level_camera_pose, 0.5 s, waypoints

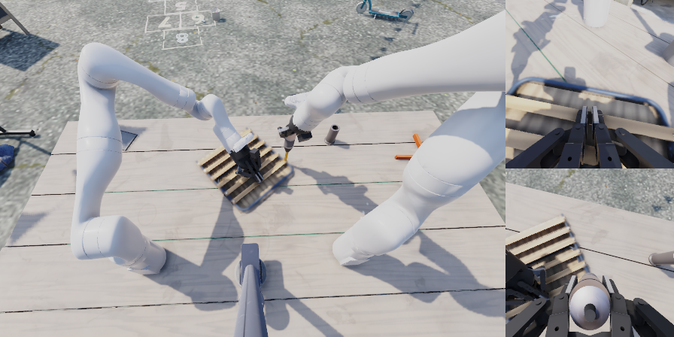R 137 614 525, -12 91 41, 96 0 29, 38. L 17 763 434, 55 66 -50, -62 -8 -78, 7. Camera 811, 0 85 52, 100 0 0
R534654381488591541596500529038 L504691358555566450438492422007

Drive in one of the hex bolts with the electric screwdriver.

R534655381488591540596500529028 L504692358555566450438492422008
